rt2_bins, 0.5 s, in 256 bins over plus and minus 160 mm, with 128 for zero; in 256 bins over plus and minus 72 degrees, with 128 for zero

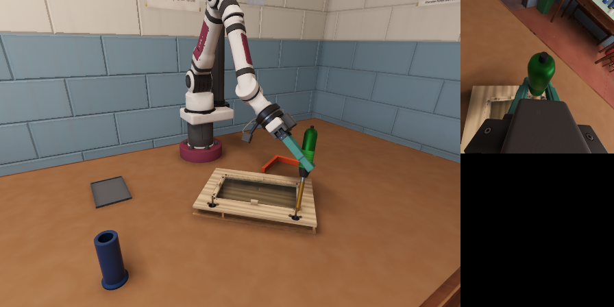R 495 63 149, 71 27 -64, 56 -78 29, 31. Camera 873 -397 426, -78 48 -40, 52 86 2

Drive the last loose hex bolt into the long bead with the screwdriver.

0 124 134 125 120 123 129 255
